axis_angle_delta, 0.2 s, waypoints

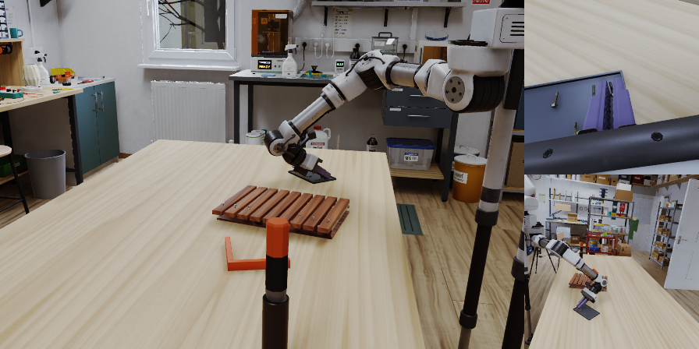R 573 -377 20, -69 -47 -55, -61 78 11, 6. Base. Camera 547 1205 494, 14 -95 -29, -99 -15 1

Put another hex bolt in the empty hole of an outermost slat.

position: -0.1 0.1 0.4; rotation: 0.65 -0.75 0.16 0.2; gripper: 0.0
base: 0.0 0.0 0.0
